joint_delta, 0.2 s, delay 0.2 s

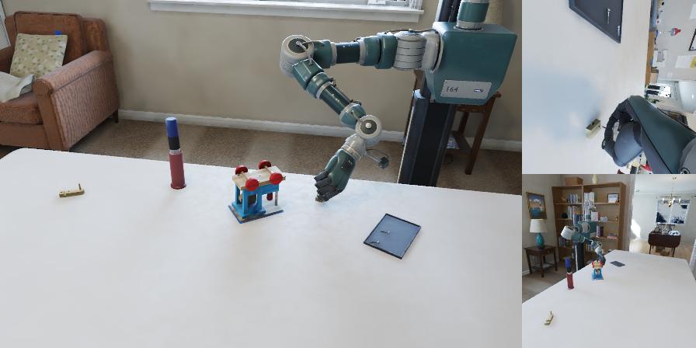R joints 88 78 -120 127 21 -82 50, 413 -405 27, -12 -69 -71, 99 -1 -16, 0, tips 18 40 106, 19 52 108, 7 45 63, -10 43 56, -22 42 51. Torso joints 607. Base. Camera 1393 -425 662, -85 -12 -51, -15 99 1

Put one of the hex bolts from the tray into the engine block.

R496499499498497502504501t501504498i501495497m500500500r500500500l501499500 B500500500
